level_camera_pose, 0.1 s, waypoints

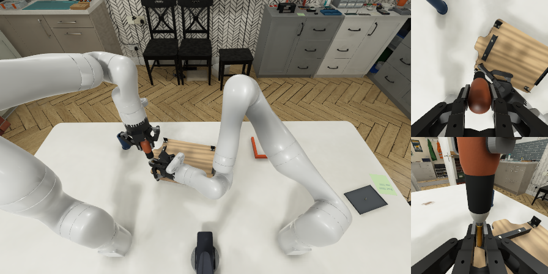R -215 681 415, -83 30 47, 49 0 87, 10. L -225 557 420, 0 100 0, 97 0 23, 34. Camera 1581, 0 77 63, 100 0 0
R446670354417530547549500587010 L444639355500600500597500523034

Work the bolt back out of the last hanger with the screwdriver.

R446670354418530549551500586000 L444639355500600501597500522000
